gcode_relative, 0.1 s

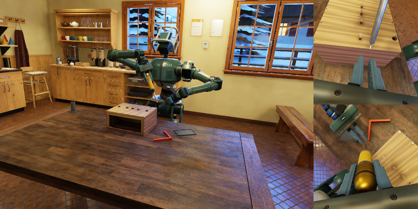R 421 -7 1141, 7 43 -90, 81 -55 -19, 31. L 442 101 963, -14 -79 -60, -99 17 0, 10. Base. Camera 1799 502 1369, -92 -29 -27, -32 95 5

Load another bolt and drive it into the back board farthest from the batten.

T1 G91 G1 X-5.7 Y-13.6 Z-0.6 A-1.8 B0.5 C0.0 S0.3
T2 G91 G1 X-1.8 Y5.8 Z-0.8 A1.7 B2.9 C2.5 S10.2
